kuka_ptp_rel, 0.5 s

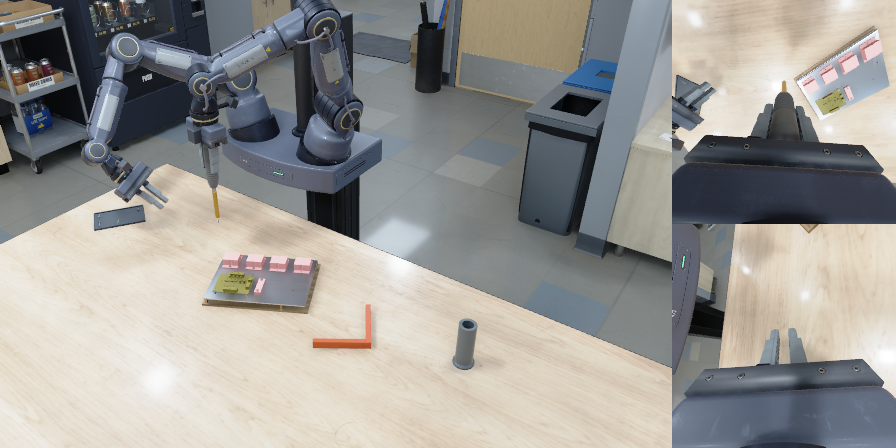R joints 23 59 16 80 2 68 86, 459 -147 85, -38 61 -69, 90 9 -42, 13. L joints -15 29 10 95 -25 66 26, 455 84 273, 2 -2 -100, 18 98 -2, 31. Torso joints 535. Base. Camera 1390 1195 1007, -67 -51 -54, -60 80 -2

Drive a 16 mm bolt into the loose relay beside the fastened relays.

R: PTP_REL {A1 -11.99, A2 -15.63, A3 -19.53, A4 17.66, A5 -11.50, A6 -24.38, A7 28.76}
R: GRIP(15.8)
L: PTP_REL {A1 11.05, A2 -5.00, A3 -3.19, A4 6.07, A5 -0.28, A6 -5.55, A7 -12.43}
L: GRIP(0.0)
SET_torso({t1 -1.5})
